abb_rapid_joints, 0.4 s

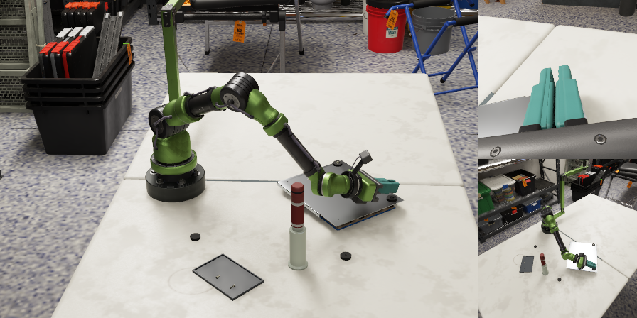R joints 39 56 20 92 84 53 17, 598 -84 68, 81 51 -30, 53 -85 0, 6. Camera 422 -1718 1019, -12 87 -47, 99 11 -4
MoveAbsJ [38.9,56.2,19.9,91.6,84.2,52.9,16.8], vmax, fine, tool0;
g_MoveTo 6.1;

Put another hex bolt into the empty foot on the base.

MoveAbsJ [38.8,57.6,19.9,91.1,84.7,53.0,15.5], vmax, fine, tool0;
g_MoveTo 0.4;
